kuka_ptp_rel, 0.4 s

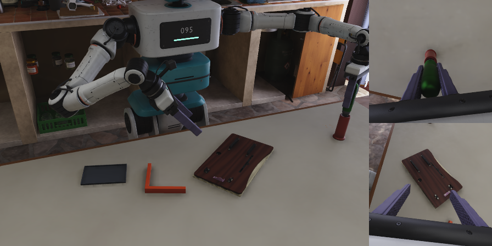R joints 40 46 -30 121 -92 83 -25, 414 -98 195, 12 65 -75, 98 -17 0, 100. L joints 92 72 -89 71 -90 93 19, 465 554 160, 0 0 -100, 34 -94 0, 32. Torso joints 336. Base. Camera 1269 -531 774, -77 37 -52, 42 91 2

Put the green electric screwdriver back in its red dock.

R: PTP_REL {A1 0.08, A2 -0.07, A3 -0.07, A4 -0.04, A5 -0.05, A6 0.04, A7 0.05}
L: PTP_REL {A1 -1.06, A2 -0.09, A3 -0.23, A4 -0.18, A5 0.11, A6 -1.26, A7 -0.09}
L: GRIP(0.3)
